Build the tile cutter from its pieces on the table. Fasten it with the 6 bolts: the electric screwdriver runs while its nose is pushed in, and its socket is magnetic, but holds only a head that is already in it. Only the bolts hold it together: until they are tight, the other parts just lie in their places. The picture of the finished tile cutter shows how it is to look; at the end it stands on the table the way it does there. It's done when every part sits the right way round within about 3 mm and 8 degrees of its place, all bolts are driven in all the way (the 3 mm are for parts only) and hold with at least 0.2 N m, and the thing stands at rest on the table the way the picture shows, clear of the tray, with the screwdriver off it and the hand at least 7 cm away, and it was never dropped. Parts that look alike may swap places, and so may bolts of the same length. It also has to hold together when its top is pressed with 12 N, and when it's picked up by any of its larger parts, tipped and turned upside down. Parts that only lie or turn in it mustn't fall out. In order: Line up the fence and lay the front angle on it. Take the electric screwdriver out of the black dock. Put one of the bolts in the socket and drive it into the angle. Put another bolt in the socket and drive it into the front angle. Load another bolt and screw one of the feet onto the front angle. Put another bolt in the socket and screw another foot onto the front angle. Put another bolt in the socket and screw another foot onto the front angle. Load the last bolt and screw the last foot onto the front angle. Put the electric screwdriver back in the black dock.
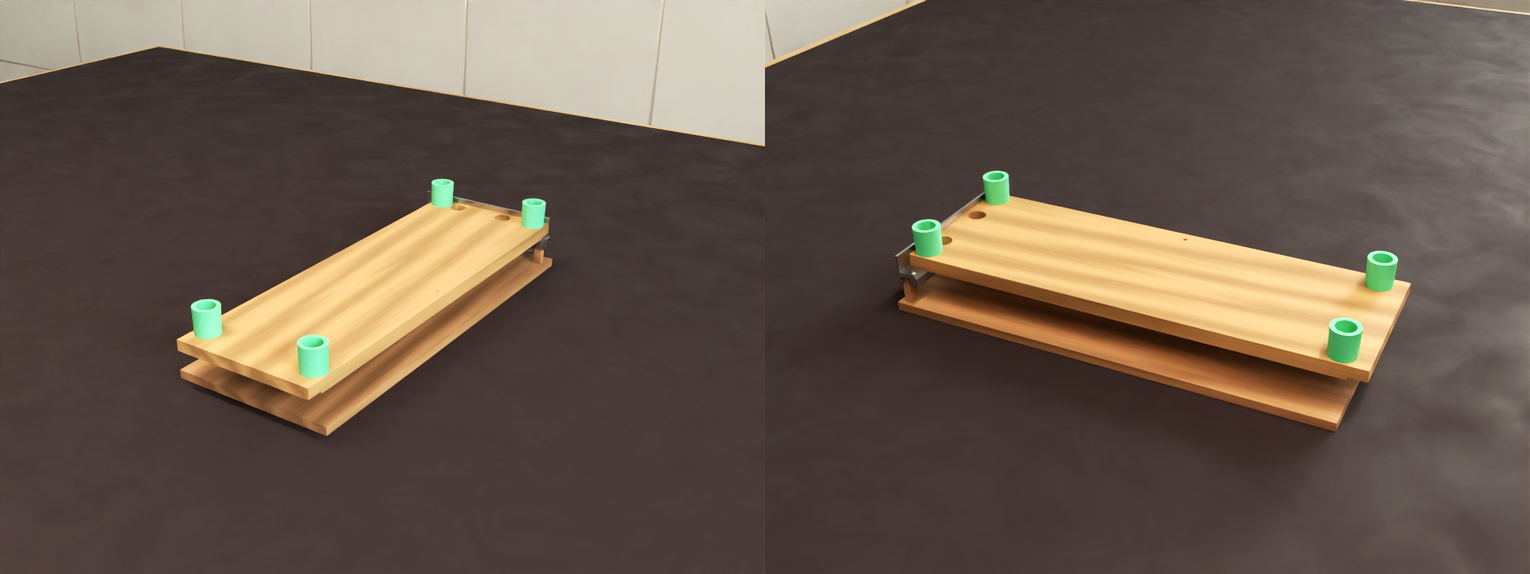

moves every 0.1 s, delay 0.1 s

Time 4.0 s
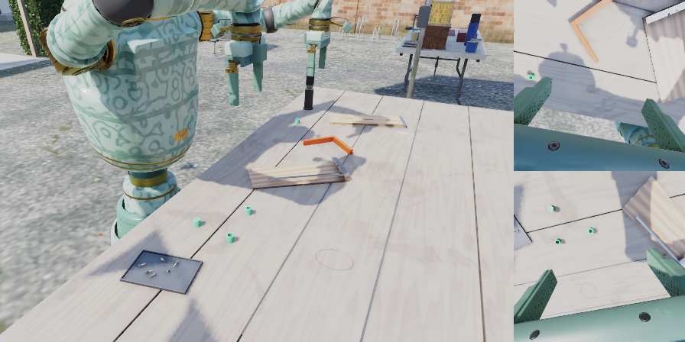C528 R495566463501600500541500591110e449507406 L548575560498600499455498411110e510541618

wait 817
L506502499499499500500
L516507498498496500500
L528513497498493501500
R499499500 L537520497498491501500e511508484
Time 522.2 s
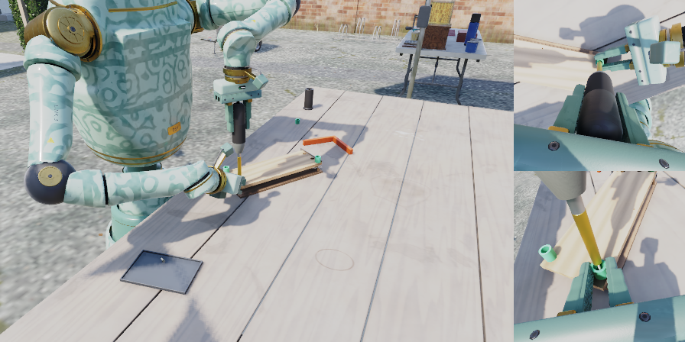C528 R487632476541548578589499454017e400590405 L487593476498600501412498453036e518520539

L499503500
L500504501
L500504500
L500504500
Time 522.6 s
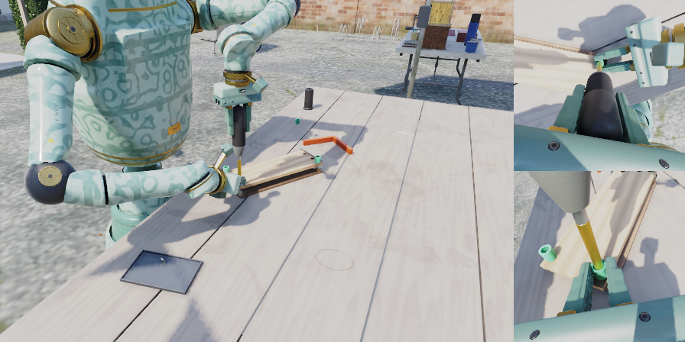C528 R487632476541548578589499454017e400590405 L487595475497600501412498453036e518521538

L499503500
L499504500
hold
hold
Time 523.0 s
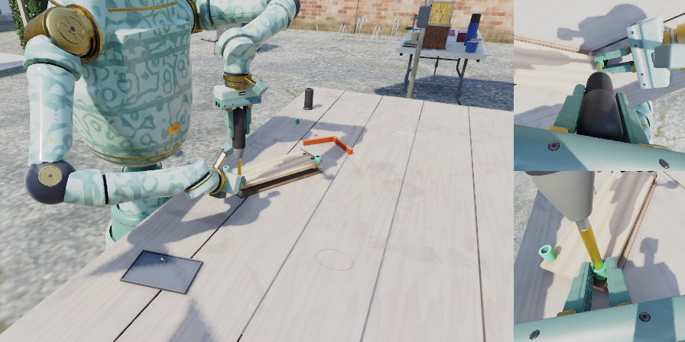C528 R487632476541548578589499454017e400590405 L487596475498600501412499453036e518522538

L500502501
hold
hold
R500499500 Le498492498
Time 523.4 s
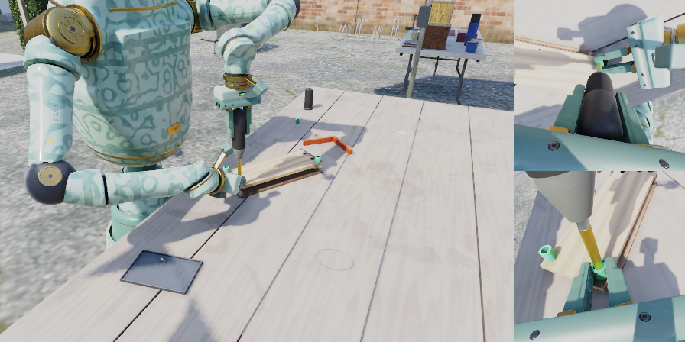C528 R487632476541548578589499454017e400590405 L487596476498600501412498453036e518522538

L499503500
hold
L500503500
L500503500
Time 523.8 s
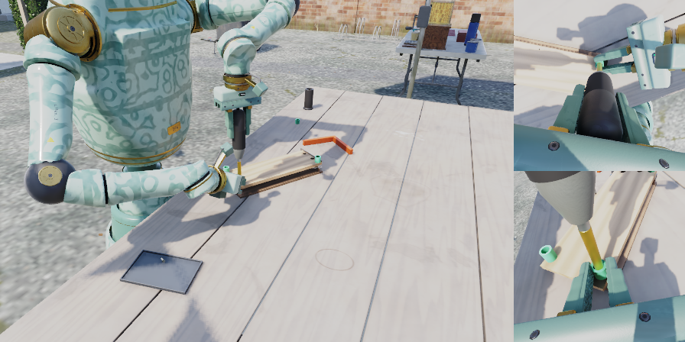C528 R487632476541548578589499454017e400590405 L487597475498600501412498453036e518520537

hold
hold
L500503501
hold
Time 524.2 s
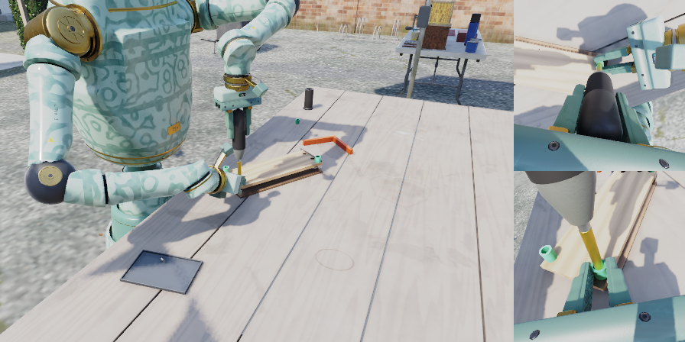C528 R487632476541548578589499454017e400590405 L487597475498600501412498453036e518520537

hold
L499503500
hold
L500503500
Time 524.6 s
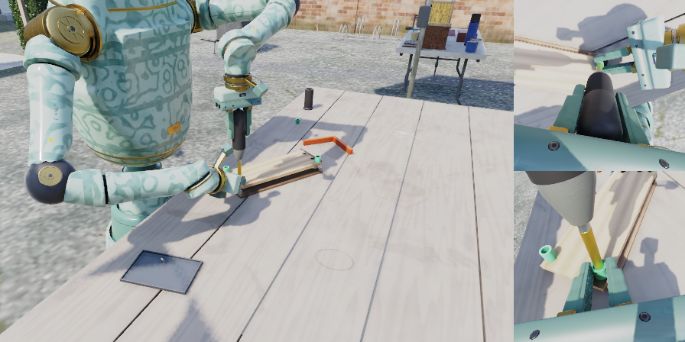C528 R487632476541548578589499454017e400590405 L487597476498600501412498453036e518520537

L500504500
hold
hold
hold
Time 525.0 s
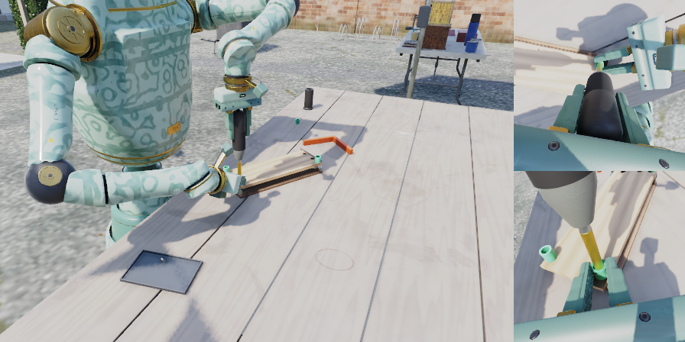C528 R487632476541548578589499454017e400590405 L487597475498600501412498453036e518521537

hold
hold
hold
L500504501
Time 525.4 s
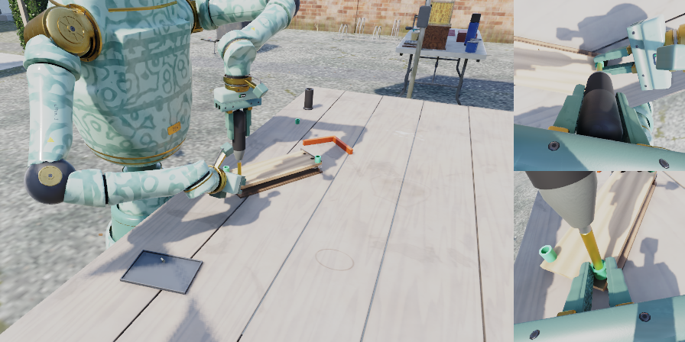C528 R487632476541548578589499454017e400590405 L487597475498600501412498453036e518521537

hold
hold
hold
hold
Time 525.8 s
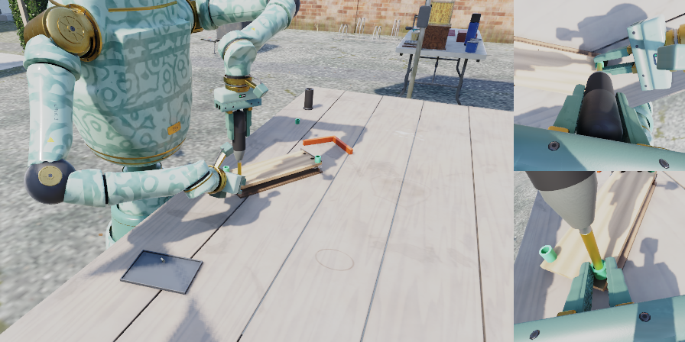C528 R487632476541548578589499454017e400590405 L487598476497600501412498453036e518521537

hold
L499503500
L499504500
hold
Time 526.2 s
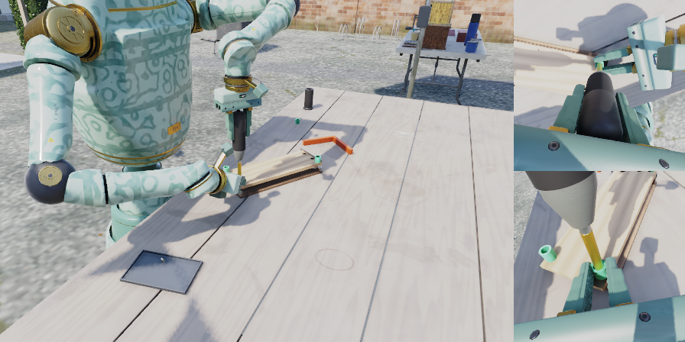C528 R487632476541548578589499454017e400590405 L487598476497600501412498453036e518521537

hold
hold
hold
hold
